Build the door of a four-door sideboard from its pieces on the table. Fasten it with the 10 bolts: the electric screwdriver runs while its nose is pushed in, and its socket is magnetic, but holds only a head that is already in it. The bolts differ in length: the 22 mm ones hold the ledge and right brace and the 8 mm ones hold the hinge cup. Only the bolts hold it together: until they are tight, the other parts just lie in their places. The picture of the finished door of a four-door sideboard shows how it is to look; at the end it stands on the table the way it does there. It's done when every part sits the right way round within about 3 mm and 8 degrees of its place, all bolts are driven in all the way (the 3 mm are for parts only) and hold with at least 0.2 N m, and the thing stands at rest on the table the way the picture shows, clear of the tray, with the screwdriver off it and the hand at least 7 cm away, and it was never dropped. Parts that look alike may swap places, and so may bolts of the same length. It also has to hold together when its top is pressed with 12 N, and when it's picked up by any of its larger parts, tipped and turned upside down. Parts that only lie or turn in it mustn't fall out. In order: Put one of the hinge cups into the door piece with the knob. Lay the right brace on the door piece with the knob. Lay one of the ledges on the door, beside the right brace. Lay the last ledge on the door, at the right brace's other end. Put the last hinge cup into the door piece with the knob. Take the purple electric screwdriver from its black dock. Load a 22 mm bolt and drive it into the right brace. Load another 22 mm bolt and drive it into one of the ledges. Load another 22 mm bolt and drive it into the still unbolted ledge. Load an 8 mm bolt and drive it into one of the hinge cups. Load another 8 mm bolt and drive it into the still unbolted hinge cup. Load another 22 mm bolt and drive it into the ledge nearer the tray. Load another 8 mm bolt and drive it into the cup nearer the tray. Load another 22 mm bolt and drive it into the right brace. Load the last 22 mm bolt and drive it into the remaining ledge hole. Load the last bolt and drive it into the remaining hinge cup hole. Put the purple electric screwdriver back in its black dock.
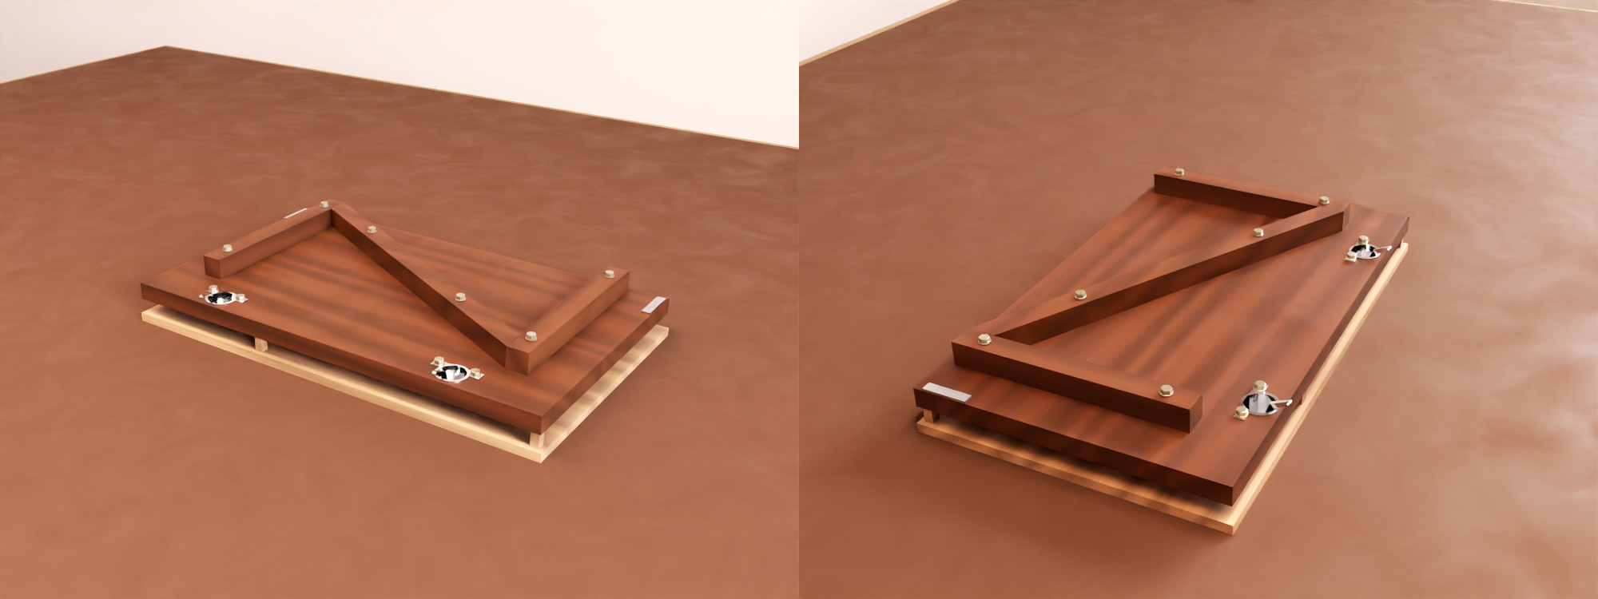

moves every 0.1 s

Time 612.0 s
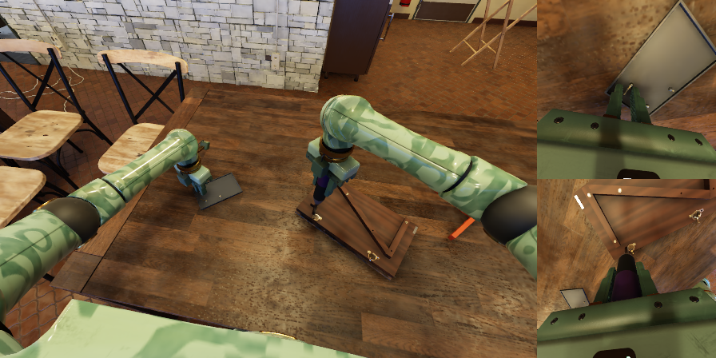C553 R530622332501600498560498420033e585573284 L438663352501600500581499441015e407592290

hold
hold
hold
hold
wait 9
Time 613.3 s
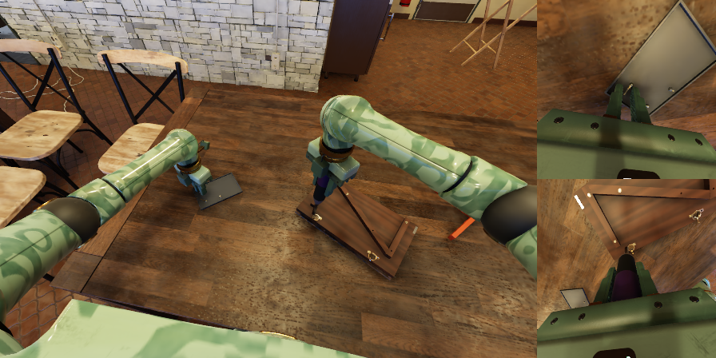C553 R530622332501600498560498420033e585573284 L438663352501600500581499441015e407592290

L501500500500500500485
hold
hold
hold
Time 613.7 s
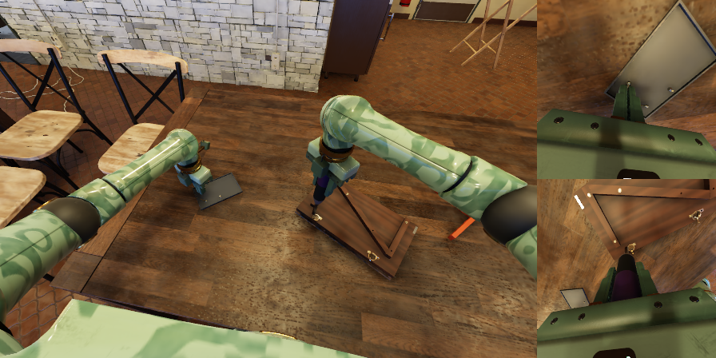C553 R530622332501600498560498420033e585573284 L438663352501600500581499441002e407592290

L500499500
L500496500
L499491500
L499485501
